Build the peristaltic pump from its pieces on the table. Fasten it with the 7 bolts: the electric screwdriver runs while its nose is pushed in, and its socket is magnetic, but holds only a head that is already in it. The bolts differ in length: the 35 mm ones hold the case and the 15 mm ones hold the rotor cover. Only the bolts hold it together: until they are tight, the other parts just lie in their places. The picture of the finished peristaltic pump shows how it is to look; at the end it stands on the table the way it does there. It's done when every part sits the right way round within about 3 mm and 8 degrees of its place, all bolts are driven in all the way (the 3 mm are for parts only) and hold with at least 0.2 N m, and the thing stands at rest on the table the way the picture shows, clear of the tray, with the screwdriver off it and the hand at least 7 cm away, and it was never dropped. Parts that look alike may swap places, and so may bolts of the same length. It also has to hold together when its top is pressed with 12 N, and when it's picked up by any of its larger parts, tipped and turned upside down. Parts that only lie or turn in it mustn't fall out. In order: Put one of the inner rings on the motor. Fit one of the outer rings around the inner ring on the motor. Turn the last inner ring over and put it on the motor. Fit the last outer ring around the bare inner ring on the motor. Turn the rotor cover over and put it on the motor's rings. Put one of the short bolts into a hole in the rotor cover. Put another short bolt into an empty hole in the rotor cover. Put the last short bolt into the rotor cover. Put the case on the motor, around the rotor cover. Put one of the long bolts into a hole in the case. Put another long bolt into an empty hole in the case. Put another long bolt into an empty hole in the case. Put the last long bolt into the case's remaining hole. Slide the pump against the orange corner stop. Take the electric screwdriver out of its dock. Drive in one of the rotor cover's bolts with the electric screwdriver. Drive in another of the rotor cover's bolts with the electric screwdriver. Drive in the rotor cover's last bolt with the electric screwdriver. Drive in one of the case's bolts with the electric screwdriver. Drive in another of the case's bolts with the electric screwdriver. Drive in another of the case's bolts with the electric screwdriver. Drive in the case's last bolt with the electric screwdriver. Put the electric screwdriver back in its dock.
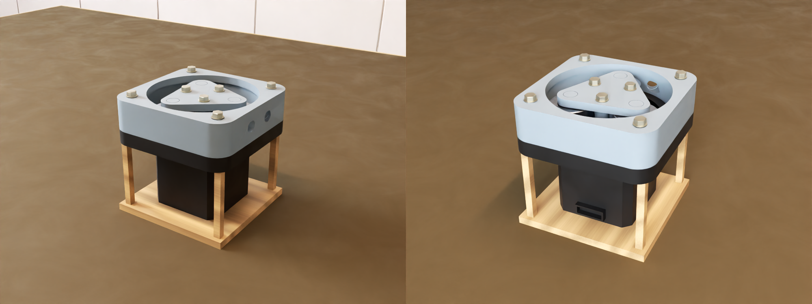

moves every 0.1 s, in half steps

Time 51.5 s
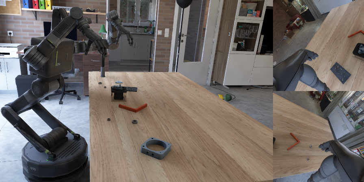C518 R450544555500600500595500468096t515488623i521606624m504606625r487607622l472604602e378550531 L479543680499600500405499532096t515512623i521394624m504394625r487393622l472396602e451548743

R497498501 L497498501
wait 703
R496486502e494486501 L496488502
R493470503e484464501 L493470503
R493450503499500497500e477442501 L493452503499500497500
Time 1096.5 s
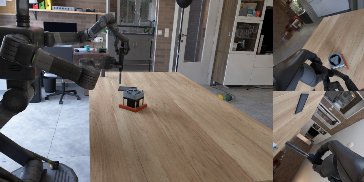C518 R479568600600500496504500600023t515527624i522564625m508564625r490543556l478542551e449564501 L481549600500600500404500529026t516475624i524435626m507433625r490457556l478458551e410534657

R541502475t505543479m497480490 L538502473
R549504471i498479492 L546504469
R550504469 L549504468
R553506469 L552504468
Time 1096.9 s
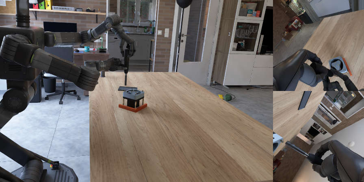C518 R489570594600500496504499600023t515527624i523564625m508564625r490543556l478542551e450563494 L491551594499600500404499529026t515475624i524435626m507433625r490457556l478458551e416533649

R552506470e506488467 L549504471
R549506471 L547506471
R539506476 L536504476
R527506482m497479490 L527504482
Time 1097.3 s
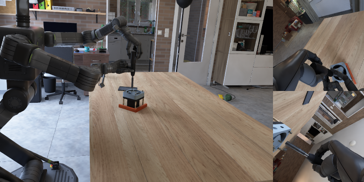C518 R499572589600500496504499600023t515527624i523564625m508564625r490543556l478542551e451562488 L501553588499600500404499529026t515475624i524435626m507433625r490457556l478458551e422533641

R515504489t505543479 L515504489
R507504493 L506502495
L501500498
hold
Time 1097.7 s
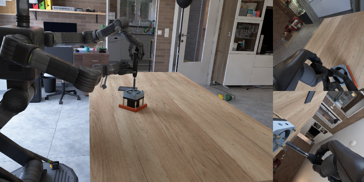C518 R502573587600500496504499600023t515527624i523564626m507565625r490543556l478542551e451562487 L504554586500600500404500529026t515475624i524435626m507433625r490457556l478458551e423533638

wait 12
Rt506543479
hold
hold
hold
hold
hold
hold
hold
hold
hold
Rm499479489
hold
hold
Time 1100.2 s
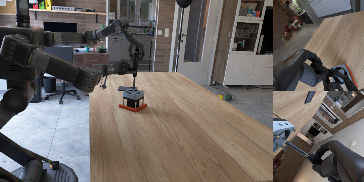C518 R502573587600500496504499600023t516527624i523564625m509564625r490543556l478542551e451562487 L504554587500600500404500529026t515475624i524435626m507433625r490457556l478458551e423533638

Rm496479489
hold
hold
hold
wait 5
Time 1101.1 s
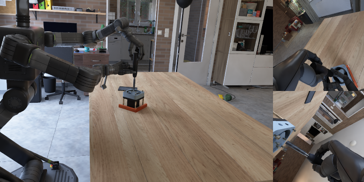C518 R502573587600500496504499600023t515527624i523564626m507565625r490543556l478542551e451562487 L504554586500600500404500529026t515475624i524435626m507433625r490457556l478458551e423533638

hold
Rt506543479
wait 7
Ri498479492
hold
hold
Ri496480492 Lt504458481
hold
hold
hold
hold
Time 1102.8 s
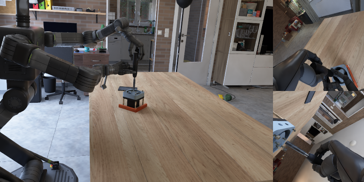C518 R502573587600500496504499600023t516527624i525564625m507564625r490543556l478542551e451562487 L504554586500600500404500529025t516475624i524435626m507433625r490457556l478458551e423533638

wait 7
Rt506543478
hold
hold
Rt506543479
Rm498478489
hold
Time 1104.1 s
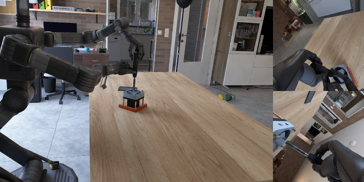C518 R502573587600500496504499600023t516527624i525564626m508565625r490543556l478542551e451562487 L504554587500600500404500529026t515475624i524435626m507433625r490457556l478458551e423533638

hold
Rm495477488
hold
hold
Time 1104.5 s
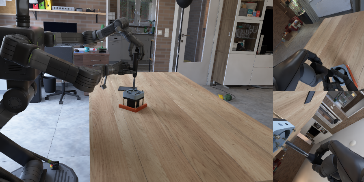C518 R502573587600500496504499600022t516527624i525564626m507565625r490543556l478542551e451562487 L504554586500600500404500529026t516475624i524435626m507433625r490457556l478458551e423533638

Rm498478489
Rt507543479
Rm499479489
L497498501
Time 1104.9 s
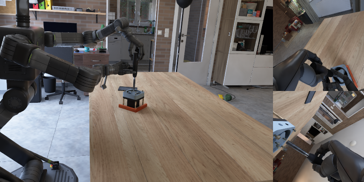C518 R502573587600500496504500600022t516527624i524564626m504565625r490543556l478542551e451562487 L504554586500600500404500530026t516475624i524435626m507433625r490457556l478458551e423533638

R497498501m501479490 L496498502
R496500502 L495500504501500498500
R496502502504500498500i497479492 L495502504
R497504501t506542479m499479489 L496502502
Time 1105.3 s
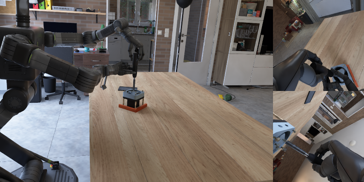C518 R501574588600500496504499600023t516527624i525564626m506565626r490543556l478542551e451563487 L504555587500600500404500529025t515475624i524435626m507433625r490457556l478458551e423534639

R499502502m499478489 L498500499503500499500
R498502499 L498500499
R498502499
R497504498m495478488 L497498498
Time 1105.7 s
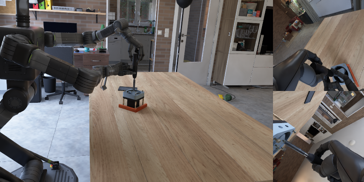C518 R501574588600499496504498600023t517527624i526564626m510564625r490543556l478542551e450564488 L504555587501600501404500529025t515475624i524435626m507433625r490457556l478458551e422534639

Rm495477488
Rm498478489 L498498496
R498500499t508543479m505481491
hold
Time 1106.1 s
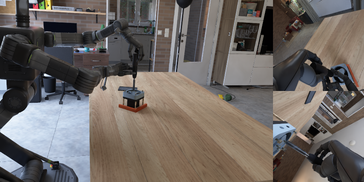C518 R501575588600499496504498600023t515527624i525564625m502564625r490543556l478542551e450564488 L504555587501600501404500529025t516475624i524435626m507433625r490457556l478458551e423534639

hold
Rm502480490
L498498499
R498498499
